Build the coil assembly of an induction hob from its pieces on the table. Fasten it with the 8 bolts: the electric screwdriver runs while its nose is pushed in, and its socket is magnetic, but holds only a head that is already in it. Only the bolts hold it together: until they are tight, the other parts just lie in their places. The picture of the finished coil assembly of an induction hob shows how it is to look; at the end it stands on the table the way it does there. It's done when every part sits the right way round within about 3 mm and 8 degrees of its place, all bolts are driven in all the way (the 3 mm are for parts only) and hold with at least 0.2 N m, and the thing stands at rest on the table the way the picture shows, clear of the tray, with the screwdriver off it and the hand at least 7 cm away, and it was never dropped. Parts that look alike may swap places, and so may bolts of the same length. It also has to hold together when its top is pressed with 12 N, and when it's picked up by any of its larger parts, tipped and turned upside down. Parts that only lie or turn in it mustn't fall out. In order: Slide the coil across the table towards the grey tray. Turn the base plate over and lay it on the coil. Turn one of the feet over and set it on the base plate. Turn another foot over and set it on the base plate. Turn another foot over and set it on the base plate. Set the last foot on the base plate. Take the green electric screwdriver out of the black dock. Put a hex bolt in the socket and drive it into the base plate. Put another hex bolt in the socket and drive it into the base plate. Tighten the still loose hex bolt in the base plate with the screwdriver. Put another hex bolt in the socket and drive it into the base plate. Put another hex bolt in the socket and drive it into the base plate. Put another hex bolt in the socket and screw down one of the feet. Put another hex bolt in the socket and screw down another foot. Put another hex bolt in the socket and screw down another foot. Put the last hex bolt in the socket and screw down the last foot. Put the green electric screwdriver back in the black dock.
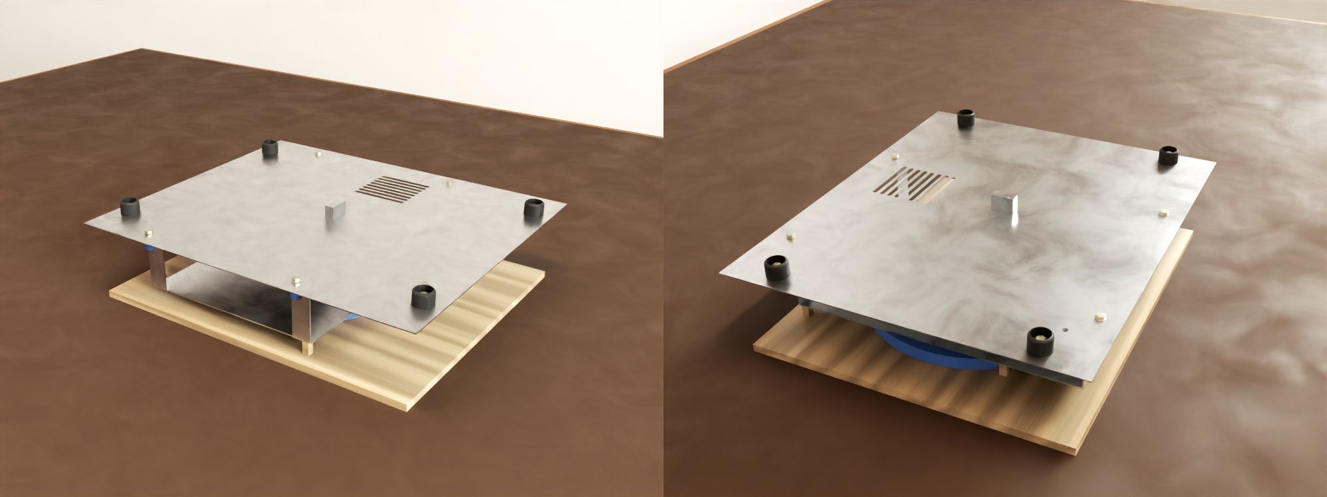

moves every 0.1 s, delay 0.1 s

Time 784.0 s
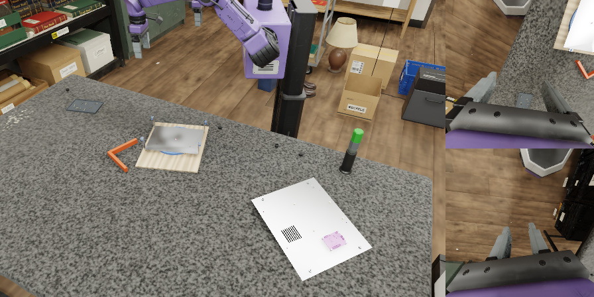C541 R475677713500600500483500401037e524572668 L417667602501600500482500402094e493592567

R496499496500499500500 L501499494 B500500418
R495499496 L500499493500498500500 B500500421
R495500496500498500500 L500500492 B500500425
R493500495 L499500490500498500500 B500500429
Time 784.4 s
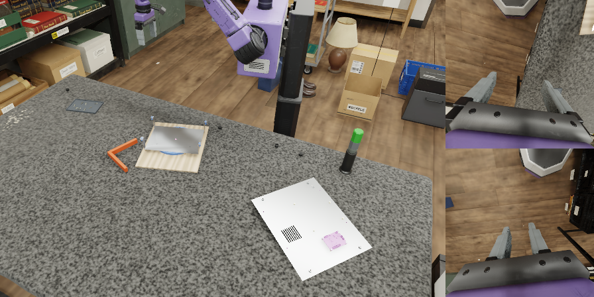C541 R498677729500600500462500408037e537572675 L418666633501600500462500408094e484592583

R492500495500498500500e499500501 L499500489500498500500 B500500434
R490500494500498500500 L498500487500498500500 B500500439
R489500495500497500500e502500504 L497500487500498500500 B500500444
R488500495500497500500 L496500486500497500500 B500500450
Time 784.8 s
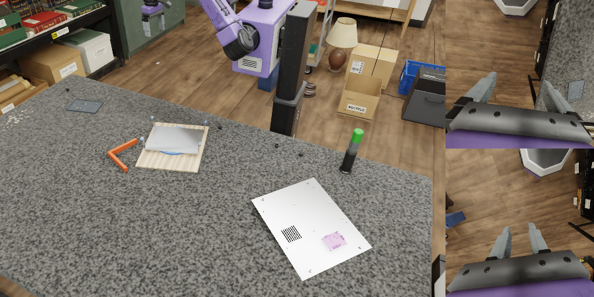C541 R517677738500600500448500415037e549572679 L423667655501600500447500415094e480590596

R487499495500497500500e503499505 L495500486500497500500 B500500455
R486499495500497500500e503499505 L495500484500496500500 B500500462
R485499495500496500500e504499507 L495500484500497500500 B500500468
R484500495500496500500e504500507 L494499483500496500500 B500500475
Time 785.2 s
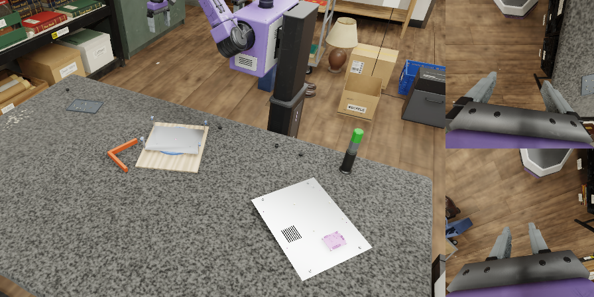C541 R528677741500600500441500420037e558572681 L427667667500600500441500420094e478589604

R484500495500496500500e504500508 L493499483500497500500 B500500481
R484500495500497500500e505500508 L493500482500496500500 B500500488
R484500495500497500500e506500509 L493501482500496500500 B499500494
R484500496500497500500e505500509 L493500482500496500500 B493500499
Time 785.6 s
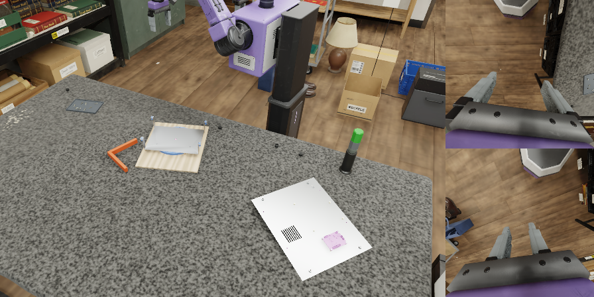C541 R529677741500600500440500420037e564572684 L427667668500600500440500420094e478587606

R486500496500497500500 L494500485500497500500 B481500500
R491499496500497500500e503500506 L498499488 B466500501
R498497496501498501500e507499507 L502497491 B453500501
R502497496 B443500501
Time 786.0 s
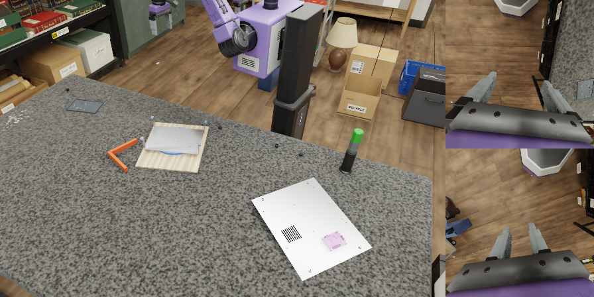C541 R531678735501600500443501418037e570573682 L432668658501600500443500418094e483585599

B437500500
B436500500
B439500501
B446500501
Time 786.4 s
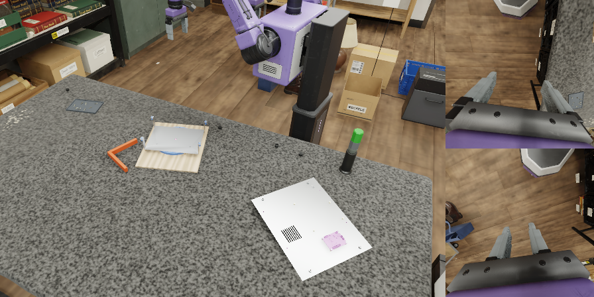C541 R552677720500600501444501417037e592572670 L454666643500600500443500418094e503585585

B456500500
B469500500
B484500500
R496502502 L497502501500499499500 B496500503
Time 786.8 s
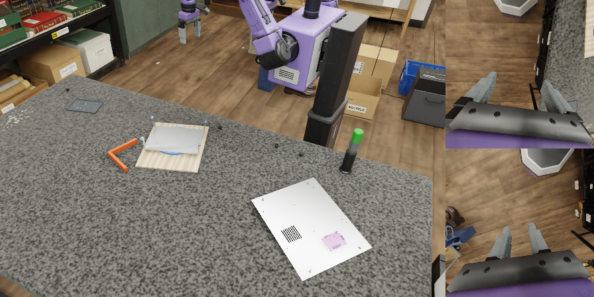C541 R566677710500600501444501417037e607572659 L468666633500600500443500418094e518585574

R493502501 L495503499 B501500509
R489501499500498499500 L494502492500498500500 B501500517
R487499495500497500500 L495500484500497500500 B500500525
R485498491500496500500 L496498479500496500500 B500500533
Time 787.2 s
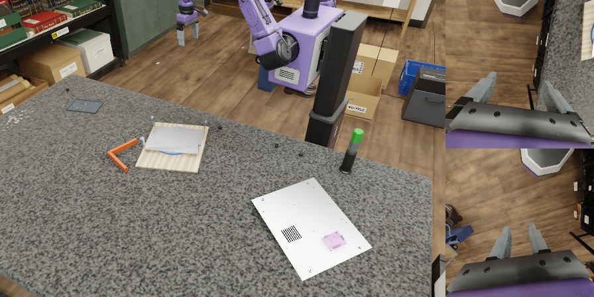C541 R559678710500600501447501415037e606572659 L465667628501600500447500415094e519585571

R483499491500496500500 L495499478500495500500 B500500541
R481500492500496500500 L494500479500496500500 B500500548
R482501492500496500500 L495501480500496500500 B500500554
R484500491500496500500 L497500480500496500500 B500500560
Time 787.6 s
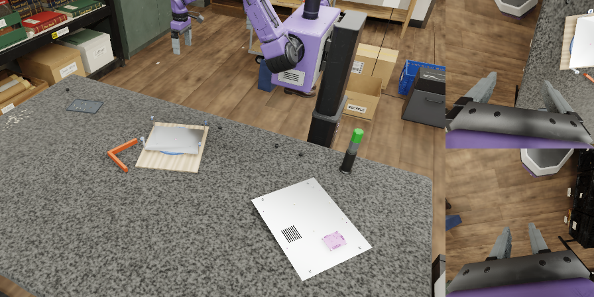C541 R539677700500600501462501407037e595573659 L459667604500600500462500407094e522583558

R486499490500496500500 L500499481500496500500 B500500566
R487499490500496500500 L500499481500496500500 B500500571
R488499490500496500500 L501500483500497500500 B500500576
R490500491 L501500485500497500500 B500500580
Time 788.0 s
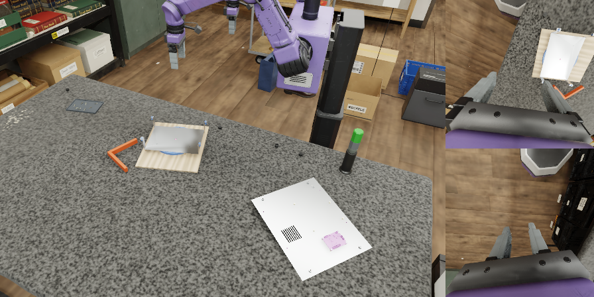C541 R514677682500600501485501401037e579574655 L459667570500600500485500401094e530581541

R492500491500497501500 L502499487 B500500583
R494500492 L504500488500498500500 B500500586
R495499493500498501500 L504499490500498500500 B500500588
R496500494 L504500492500498500500 B500500590
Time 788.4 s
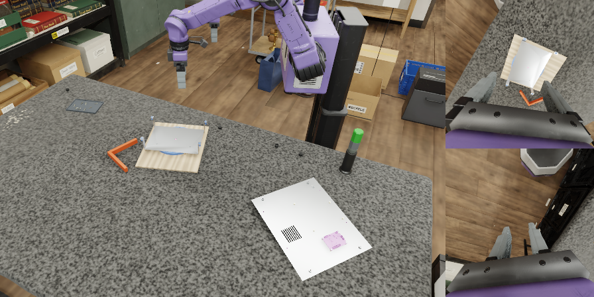C541 R492677655499600501512501401037e562574647 L468667532500600501511501401094e543580523

R498500495500499500500 B500500590
R499500497 L502500497 B500500590
B500500589
L501499500 B500500588
